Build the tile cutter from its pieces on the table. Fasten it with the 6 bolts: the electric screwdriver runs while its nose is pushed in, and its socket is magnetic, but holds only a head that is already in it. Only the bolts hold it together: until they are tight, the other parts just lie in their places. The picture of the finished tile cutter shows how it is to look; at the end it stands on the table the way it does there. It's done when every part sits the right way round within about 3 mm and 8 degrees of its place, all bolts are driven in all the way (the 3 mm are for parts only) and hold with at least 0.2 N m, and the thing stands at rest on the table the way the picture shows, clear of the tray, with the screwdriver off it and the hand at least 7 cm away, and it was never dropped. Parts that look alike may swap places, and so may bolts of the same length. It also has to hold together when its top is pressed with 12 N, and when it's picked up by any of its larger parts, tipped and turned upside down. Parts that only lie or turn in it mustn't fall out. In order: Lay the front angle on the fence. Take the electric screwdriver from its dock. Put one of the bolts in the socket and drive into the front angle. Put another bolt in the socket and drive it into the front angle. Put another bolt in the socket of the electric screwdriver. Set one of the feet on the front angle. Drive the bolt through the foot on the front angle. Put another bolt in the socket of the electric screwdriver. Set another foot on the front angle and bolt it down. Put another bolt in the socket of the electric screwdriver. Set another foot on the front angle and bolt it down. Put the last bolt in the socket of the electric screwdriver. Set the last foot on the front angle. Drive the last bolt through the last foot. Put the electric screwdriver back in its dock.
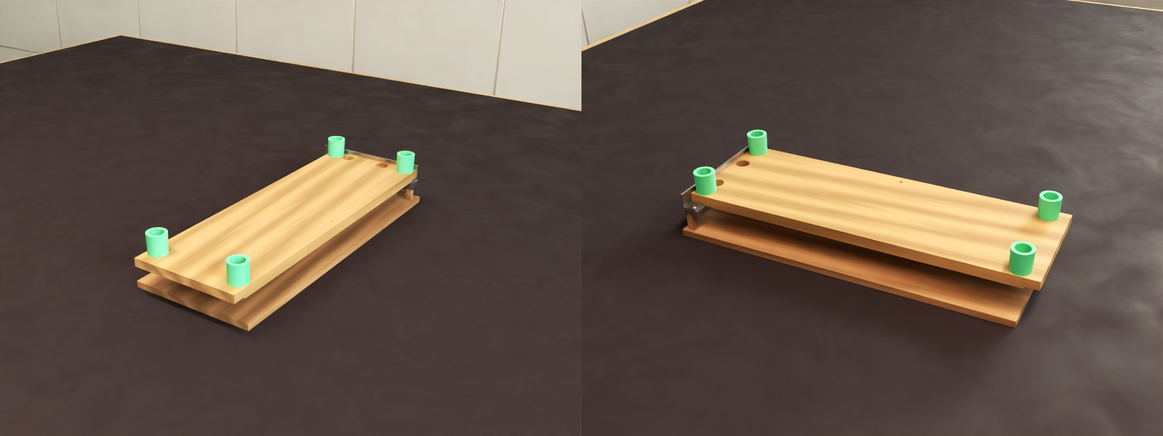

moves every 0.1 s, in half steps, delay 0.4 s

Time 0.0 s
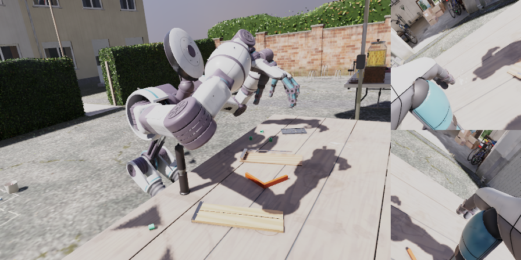C518 R571557493500600500579500439119t521487652i530630654m506630655e493549421 L619578623500600501420500560119t521513652i530370654m506370654e563608706

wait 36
R500494500 L500494500
R500484500 L500484500
R499474502e497476503 L500476500e501480496
R498468501 L499468502e497472497
R498460501 L498460501e497464497
R498456499 L498456499e499458498
R500448500 L501448498e500450500
R500442500 L500442500e500444500
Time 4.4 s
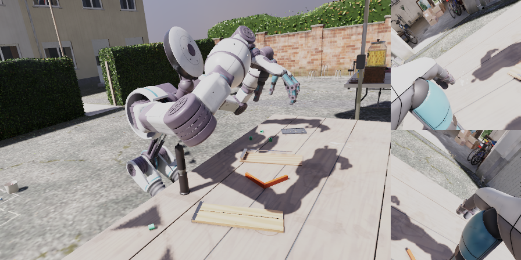C518 R571552494500600500579500439119t521487652i530630654m506630655e493547422 L620574623500600501420500560119t521513652i530370654m506370654e564606705

R500434500 L500436500e499440498
R500430500499500498500 L500430500499500498500e499434498
R500426500 L500426500e495430495
R500422500 L500422500e494426492
R500418500e497432510 L500420500e491422489
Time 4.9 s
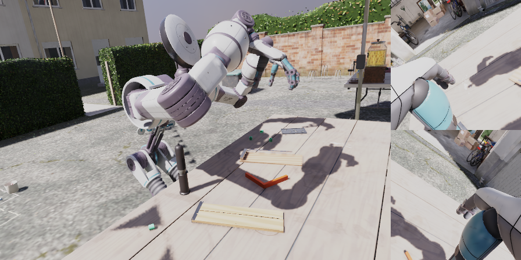C518 R571538494500600500579500439119t521487652i530630654m506630655e490533423 L619560623500600501420500561119t521513652i530370654m506370654e564593705

R498420501e495430511 L500420500e485422486
R498420501e491428512 L500420500e479422484
R498420501e486426513 L498420499500500500500e474424481
R498422501499500498500e481428516 L498422499e470426479
R498426501e476432518 L499426502e465428478
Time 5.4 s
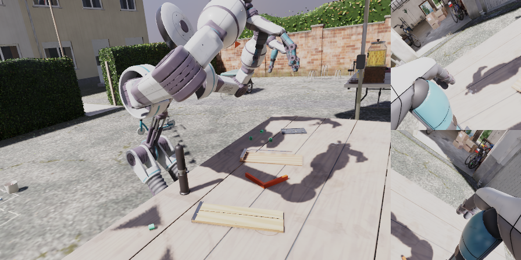C518 R571517494501600500579499439119t521487652i530630654m506630655e489515426 L619540623502600500420501561119t521513652i530370654m506370654e566574707

R500432500e473436522 L499432502e459432476
R500440500e468444526 L498440499e455438475
R500448500e464456532 L501448498e453444475
R500458500e463470538 L501456498e453452475
R502468499e463484544 L501464498e454460473
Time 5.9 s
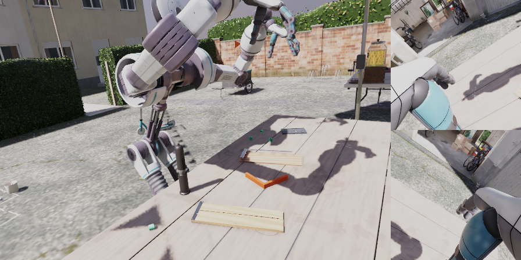C518 R570496494501600499579498439119t521487652i530630654m506630655e486495428 L619519624502600500420502561119t521513652i530370654m506370654e568553709

R502478499e464498548 L502476499e455468473
R504488499501500502500e465512551 L505486497e459478474
R505500497e469524552 L503494497503500503500e464486474
R507508496501500502500e472534550 L503502497e468494473
R505508497e473528546 Le471500476
